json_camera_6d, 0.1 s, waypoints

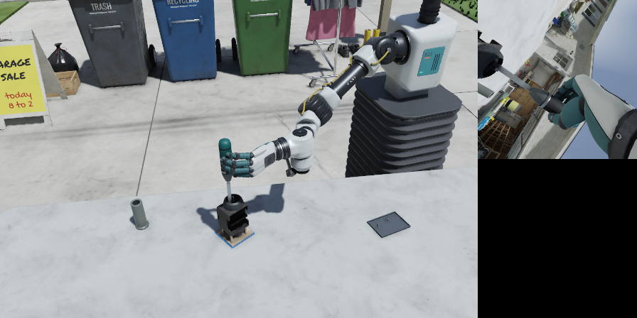R -32 11 1182, -96 -8 26, -25 60 -76, 30, tips 14 21 124, 19 66 125, 4 65 126, -12 65 122, -28 63 109. Base. Camera 1750, -6 -81 -58
{"arm": {"position": [-0.032, 0.011, 1.182], "rotation": [0.093, 0.794, 0.601, -0.252, 0.603, -0.757], "gripper": 0.030, "thumb": [0.014, 0.021, 0.124], "index": [0.019, 0.066, 0.125], "middle": [0.004, 0.065, 0.126], "ring": [-0.012, 0.065, 0.122], "little": [-0.028, 0.063, 0.109]}, "base": [0.000, 0.000, 0.000]}

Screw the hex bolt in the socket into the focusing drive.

{"arm": {"position": [-0.031, 0.014, 1.184], "rotation": [0.098, 0.791, 0.604, -0.253, 0.607, -0.754], "gripper": 0.015, "thumb": [0.014, 0.055, 0.113], "index": [0.021, 0.054, 0.121], "middle": [0.005, 0.051, 0.120], "ring": [-0.012, 0.059, 0.120], "little": [-0.028, 0.063, 0.109]}, "base": [0.001, 0.000, -0.001]}
